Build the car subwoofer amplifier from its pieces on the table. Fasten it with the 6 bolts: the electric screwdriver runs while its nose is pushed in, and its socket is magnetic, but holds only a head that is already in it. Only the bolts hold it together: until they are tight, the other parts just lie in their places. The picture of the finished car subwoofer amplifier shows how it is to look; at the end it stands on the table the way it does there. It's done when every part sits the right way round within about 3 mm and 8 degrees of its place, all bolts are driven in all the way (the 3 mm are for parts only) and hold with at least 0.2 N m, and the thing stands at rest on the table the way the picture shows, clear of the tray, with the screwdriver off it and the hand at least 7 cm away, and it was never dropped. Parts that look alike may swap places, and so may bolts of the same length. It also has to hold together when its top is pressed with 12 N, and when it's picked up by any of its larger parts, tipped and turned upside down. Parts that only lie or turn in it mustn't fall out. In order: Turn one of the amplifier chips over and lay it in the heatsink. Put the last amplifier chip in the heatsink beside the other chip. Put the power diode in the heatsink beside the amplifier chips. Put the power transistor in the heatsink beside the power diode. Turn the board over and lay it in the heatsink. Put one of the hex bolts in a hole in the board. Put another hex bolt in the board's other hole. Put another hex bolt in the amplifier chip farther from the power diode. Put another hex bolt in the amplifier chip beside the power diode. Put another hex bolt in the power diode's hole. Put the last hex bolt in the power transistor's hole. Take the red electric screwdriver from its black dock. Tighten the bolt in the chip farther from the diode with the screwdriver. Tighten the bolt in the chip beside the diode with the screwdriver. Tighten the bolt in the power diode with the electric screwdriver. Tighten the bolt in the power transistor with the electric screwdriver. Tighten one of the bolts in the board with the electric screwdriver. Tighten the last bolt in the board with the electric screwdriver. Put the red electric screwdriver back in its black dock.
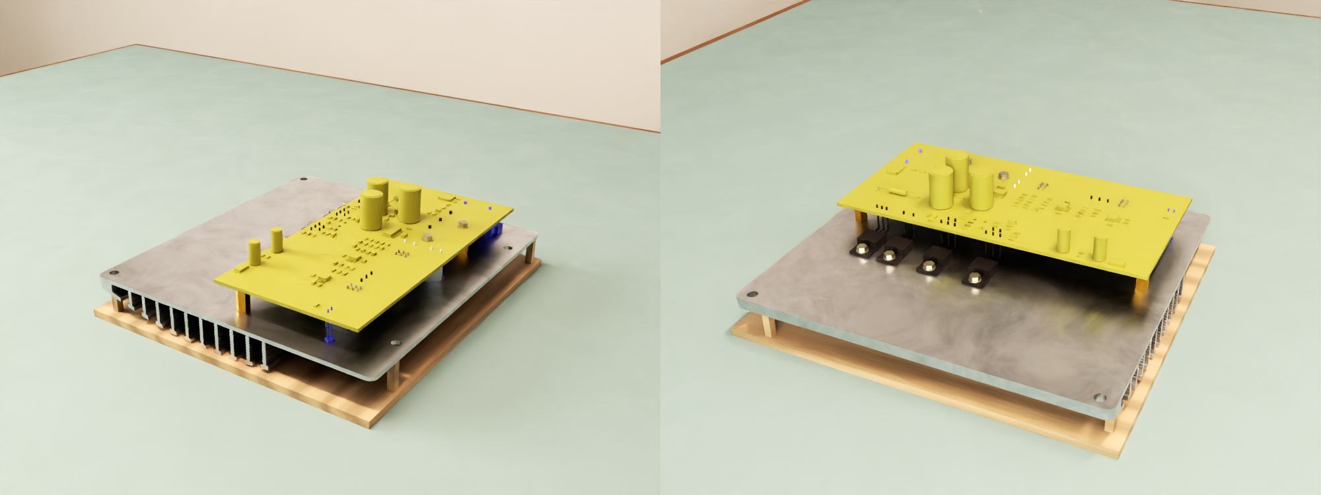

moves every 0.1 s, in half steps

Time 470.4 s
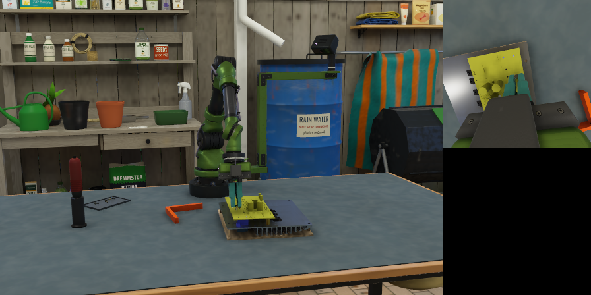C510 R510614611503596471401501490008e502510687

R501506499
hold
hold
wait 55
R500500500499498501500
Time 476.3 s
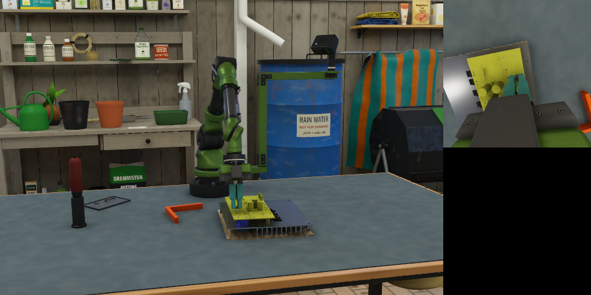C510 R510615610503596472401501490008e502510686

R500502500
R500506500
R501508499
R501506499
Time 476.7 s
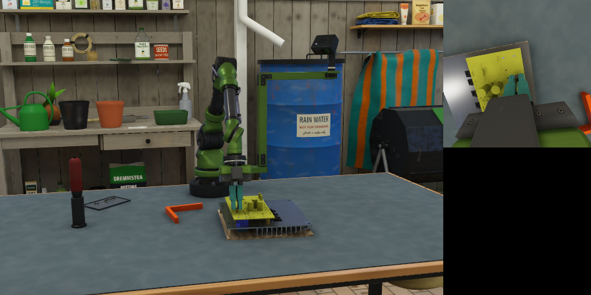C510 R510616610503596471401500489008e503510686

R500504500
R500502500
R501502499
hold
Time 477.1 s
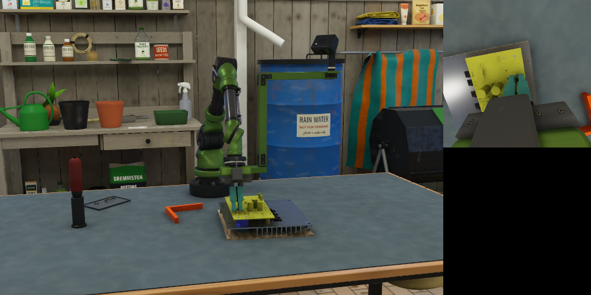C510 R510617610503596471401500489008e503511685

hold
hold
hold
hold
hold
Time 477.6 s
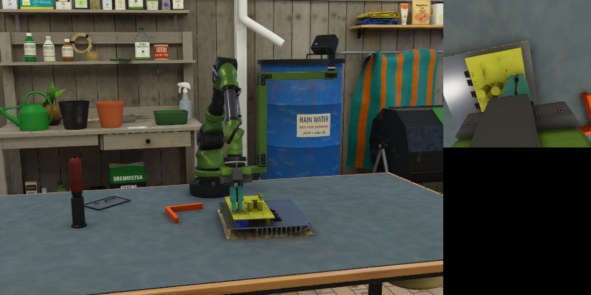C510 R510617610503596471401500489008e503511685

hold
hold
hold
hold
